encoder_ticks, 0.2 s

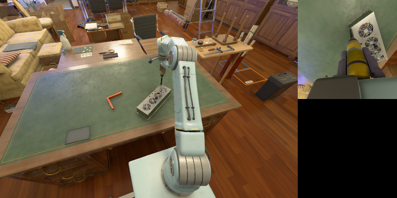R joints 18 56 10 56 -31 82 44, 709 -157 975, -2 3 -100, -98 -21 1, 33. Torso joints 540. Base. Camera 13 161 1523, 62 -20 -76, -30 -95 0
2257,2681,2162,2689,1699,2984,2548,33,540,0,0,2048

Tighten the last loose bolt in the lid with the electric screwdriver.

2257,2682,2163,2691,1702,2976,2552,0,540,0,0,2048
